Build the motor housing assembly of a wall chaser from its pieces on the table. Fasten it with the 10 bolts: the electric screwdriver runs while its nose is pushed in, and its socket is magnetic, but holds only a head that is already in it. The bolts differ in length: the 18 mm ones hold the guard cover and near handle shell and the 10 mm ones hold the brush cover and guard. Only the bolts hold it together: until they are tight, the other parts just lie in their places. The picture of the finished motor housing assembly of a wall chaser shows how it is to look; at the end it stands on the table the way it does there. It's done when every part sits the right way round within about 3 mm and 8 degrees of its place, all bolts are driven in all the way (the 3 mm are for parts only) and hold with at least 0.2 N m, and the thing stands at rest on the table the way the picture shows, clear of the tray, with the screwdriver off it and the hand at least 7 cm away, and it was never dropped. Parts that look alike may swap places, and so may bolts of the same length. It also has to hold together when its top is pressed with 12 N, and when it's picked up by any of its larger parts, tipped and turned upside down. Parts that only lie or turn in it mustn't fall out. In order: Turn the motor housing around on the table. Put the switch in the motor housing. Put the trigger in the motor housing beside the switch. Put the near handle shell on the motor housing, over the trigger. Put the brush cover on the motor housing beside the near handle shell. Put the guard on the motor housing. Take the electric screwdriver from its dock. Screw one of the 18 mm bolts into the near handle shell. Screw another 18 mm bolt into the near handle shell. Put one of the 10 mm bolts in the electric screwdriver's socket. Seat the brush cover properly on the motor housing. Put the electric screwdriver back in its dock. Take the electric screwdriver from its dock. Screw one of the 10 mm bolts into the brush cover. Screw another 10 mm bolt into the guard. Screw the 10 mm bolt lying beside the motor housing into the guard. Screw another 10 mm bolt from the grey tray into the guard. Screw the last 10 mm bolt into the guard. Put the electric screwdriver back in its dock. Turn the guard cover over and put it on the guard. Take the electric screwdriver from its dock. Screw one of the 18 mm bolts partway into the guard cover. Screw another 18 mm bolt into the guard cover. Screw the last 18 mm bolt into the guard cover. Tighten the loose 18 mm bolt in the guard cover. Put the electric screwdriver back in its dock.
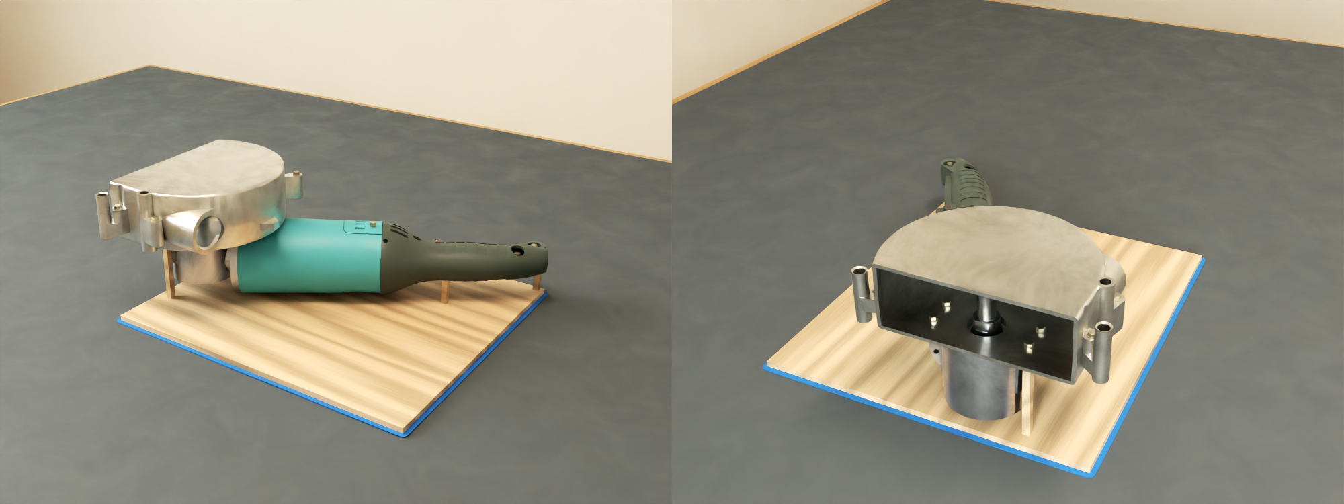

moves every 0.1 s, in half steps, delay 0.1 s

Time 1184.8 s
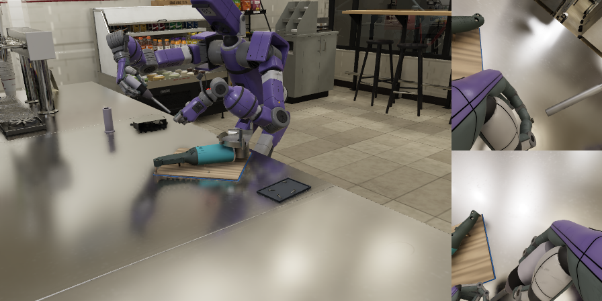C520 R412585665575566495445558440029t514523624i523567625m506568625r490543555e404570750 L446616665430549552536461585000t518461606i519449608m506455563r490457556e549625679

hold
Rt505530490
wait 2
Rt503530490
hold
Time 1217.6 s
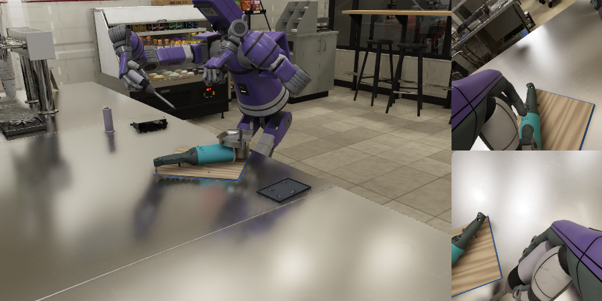C520 R416579662575566495444558441029t515524624i524568626m506568625r490543555e407566746 L489579637500600501576500565007t518468606i518437608m506456574r490460566e566578650

B504514500
B504515500
B505517500
B505518500
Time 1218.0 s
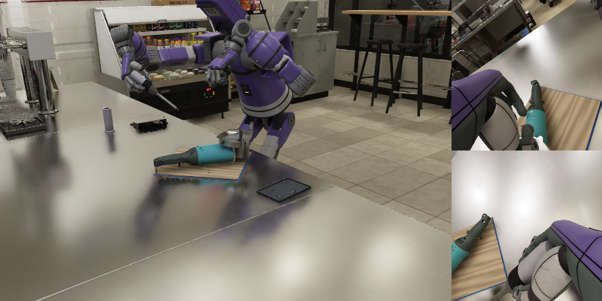C520 R420579656575566495444558441029t515524624i524568626m506568625r490543555e412566739 L493579632500600501576500565007t518468606i518437608m506456574r490460566e571578643

B505520500
B506521501
B506522501
B506523500
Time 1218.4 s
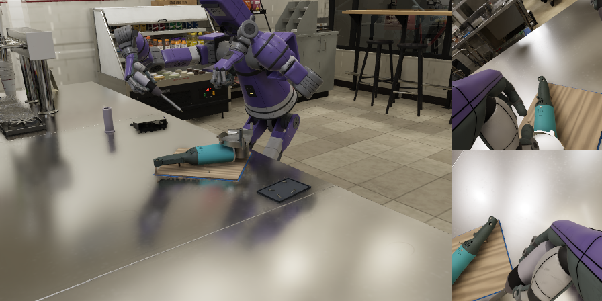C520 R425579650575566495444558441029t515524624i524568626m506568625r490543555e416566734 L498579625500600501576500566007t518468606i518437608m506456574r490460566e575578638

B507525500
B507526500
B507527500
Rm499484493 B508528500
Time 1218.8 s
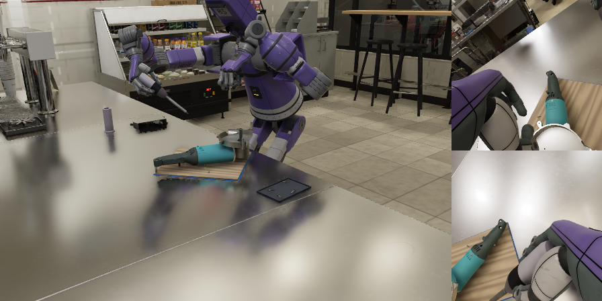C520 R432579640575566495445558441029t515524624i524568626m506568625r490543555e422566724 L504579616500600501576500566007t518468606i518437608m506456574r490460566e581578628

L499500503 B509530500
B508530500
Rm500485494 B508532500
B509532500
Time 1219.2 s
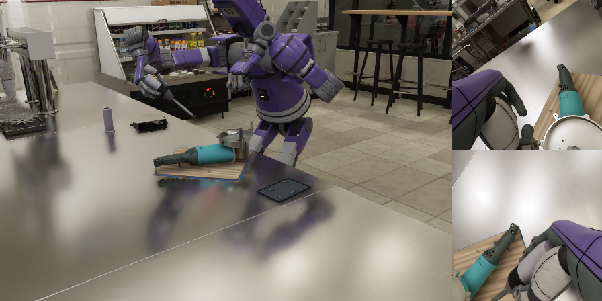C520 R440579628575566495445558441029t515524624i523568626m505568625r490543555e432566711 L513580604500600501576500566007t518468606i518437608m506456574r490460566e591578615

B509533501
B509534501
B510536500
B510536500
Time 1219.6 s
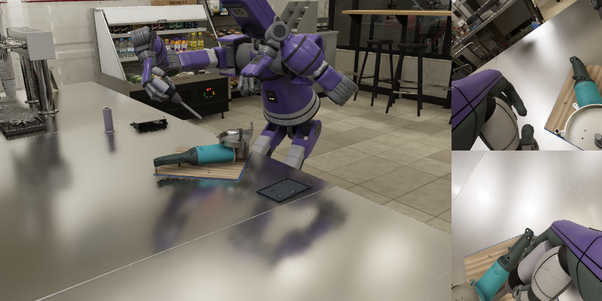C520 R448579617575566495445558441029t515524624i523568626m505568625r490543555e439566701 L521579593500600501575500566007t518468606i518437608m506456574r490460566e598578606

B510537500
Rt502528491 B510537500
B511539500
B511539501
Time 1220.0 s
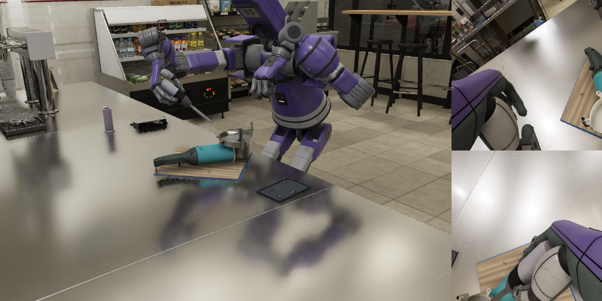C520 R458579604575566495445558441029t515524624i523568626m505568625r490543555e448566688 L530579579500600501575500566007t518468606i518437608m506456574r490460566e608578592

B510539501
B510540500
B511540500
B511540500
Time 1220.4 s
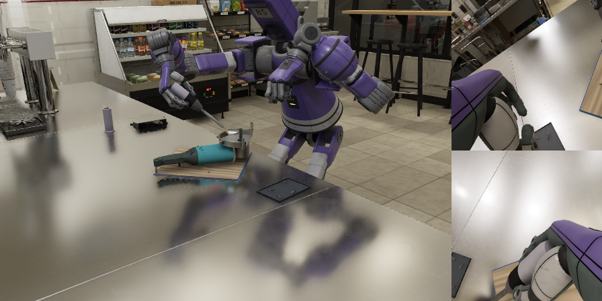C520 R469579589575566495445558441029t515524624i523568626m505568625r490543555e459566673 L541579565500600501575500566007t518468606i518437608m506456574r490460566e618578578

B511540500
B511541500
B511541501
B511540501
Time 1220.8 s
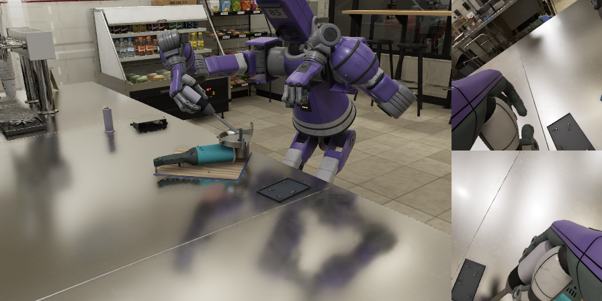C520 R479579574575566495445558441029t515524624i523568626m505568625r490543555e470566658 L552579550500600501575500566007t518468606i518437608m506456574r490460566e629578563

B512541500
B511540500
B511541500
B511541500
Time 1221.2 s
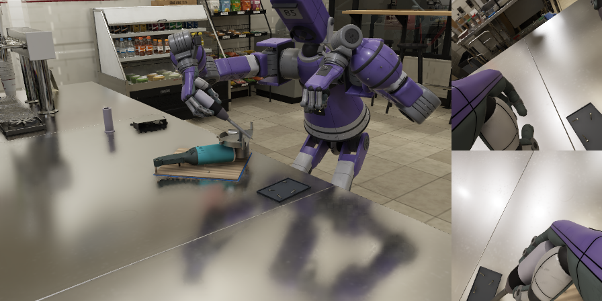C520 R492579557575566495445558440029t515524624i523568626m505568625r490543555e483566639 L564579533500600501575500566007t518468606i518437608m506456574r490460566e643578544

B511540500
B511540500
B511540501
B511540501
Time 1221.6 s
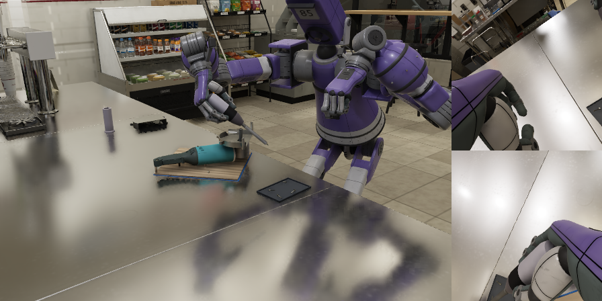C520 R502579542575566495445558440029t515524624i523568626m505568625r490543555e494566624 L575579518500600501575500566007t518468606i518437608m506456574r490460566e654578529

B511539500
B511539500
B510538500
B510537500
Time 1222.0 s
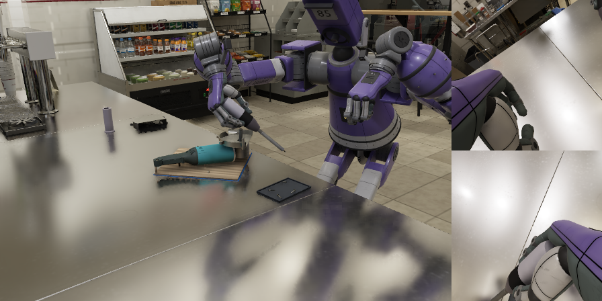C520 R513579527575566495445558440029t515524624i523568626m505568625r490543555e504566610 L586579503500600501575500566007t518468606i518437608m506456574r490460566e664578515

Ri498482494 B510537500
B510536501
B509535500
B509535500
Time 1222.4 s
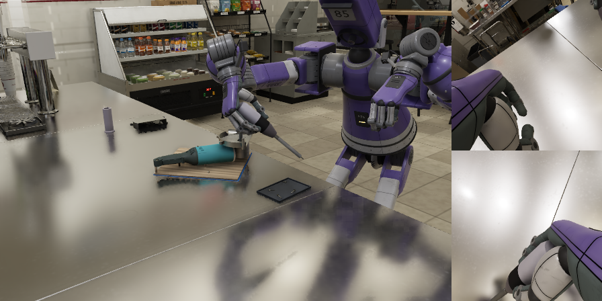C520 R522579515575566495445558440029t515524624i524567626m505568625r490543555e512566599 L595579491500600501575500566007t518468606i518437608m506456574r490460566e672578505

B509534500
B509533501
B509532500
B509532500
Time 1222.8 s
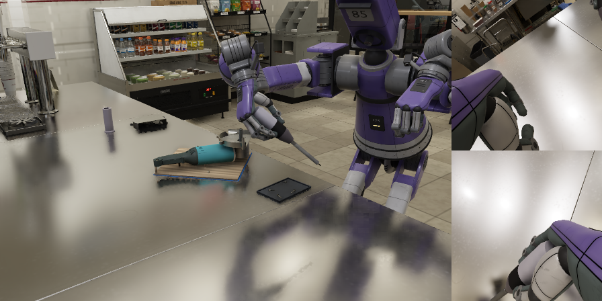C520 R532579502575566495445558440029t514524624i524567625m505568625r490543555e523566584 L605579478500600501575500566007t518468606i518437608m506456574r490460566e683578489

Rt504528491 B509531500
B508529500
B507527500
B507526500
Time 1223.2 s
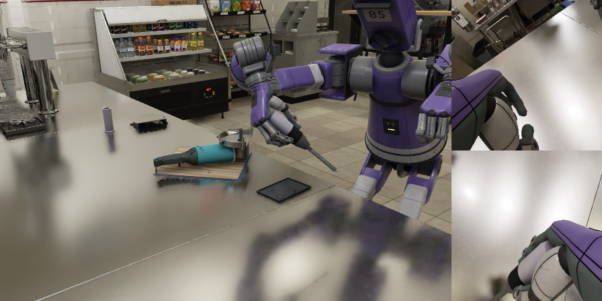C520 R539579491575566496445558440029t515524624i524567625m505568625r490543555e529566576 L612580467500600501575500566007t518468606i518437608m506456574r490460566e689578481

B507525501
B507524501
B506522500
B506521500
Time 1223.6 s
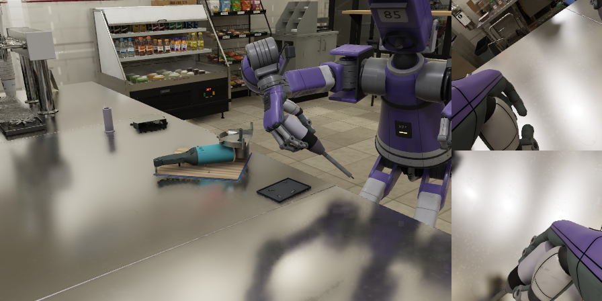C520 R546579482575566496445558440029t515524624i524567625m505568625r490543555e536566566 L619580458500600501575500566007t518468606i518437608m506456574r490460566e696578472

B505520500
B505519500
B504517500
B504515500
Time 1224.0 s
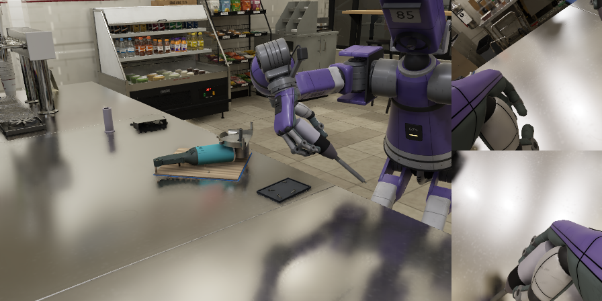C520 R552579474575566496445558440029t515524624i524567625m505568625r490543555e542566557 L625580450500600501575500566007t518468606i518437608m506456574r490460566e702578463

B504514500
B504513500
B503511500
B503510500
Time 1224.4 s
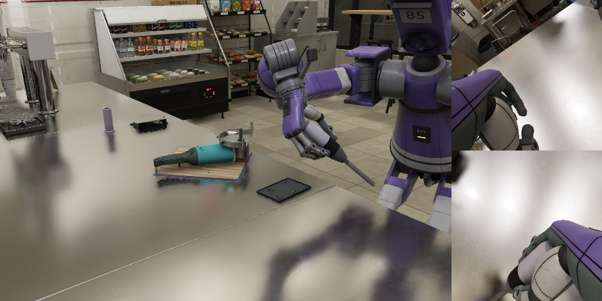C520 R555579469575566496445558440029t515524624i524567625m505568625r490543555e545566553 L628579446500600501575500566007t518468606i518437608m506456574r490460566e705578459

B502508500
B502507500
B501505500
B501504500
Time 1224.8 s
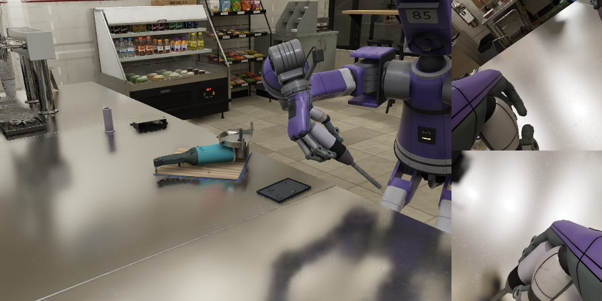C520 R558579466575566496445558440029t515524624i524567625m505568625r490543555e547566550 L630579443500600501575500566007t518468606i518437608m506456574r490460566e707578456

hold
B500501499
B500500492
B500500480
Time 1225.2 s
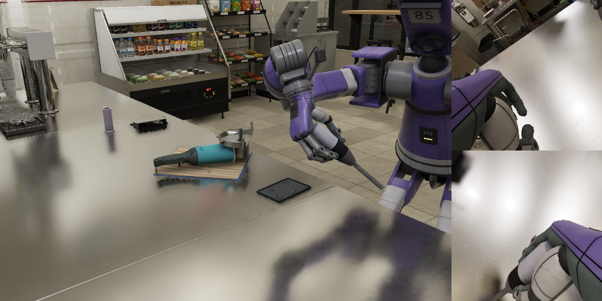C520 R558579466575566495445558440029t515524624i524567625m505568625r490543555e548566550 L631579442500600501575500566007t518468606i518437608m506456574r490460566e708578455

B500500468
R498498501 B500500459
B500500449
B500500440
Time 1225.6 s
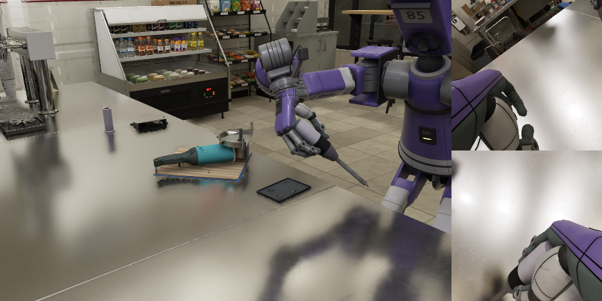C520 R547579478574566487439558447029t515524624i524567625m505568625r490543555e545566565 L616579446500600501582500558007t518468606i518437608m506456574r490460566e692578451

B500500434
B500500429
B500500425
B500500422
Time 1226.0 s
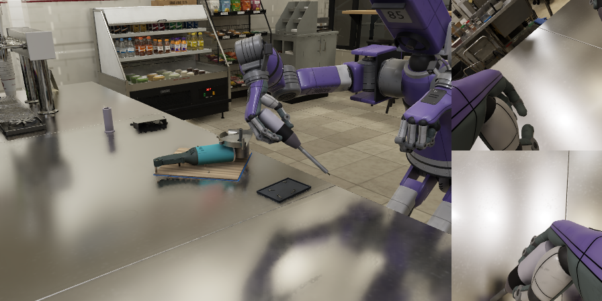C520 R529579505570566472429558460029t515524624i524567625m505568625r490543555e546566591 L591579459500600501592499540007t518468606i518437608m506456574r490460566e664578448

B500500423
B500500424
B500500429
B500500432
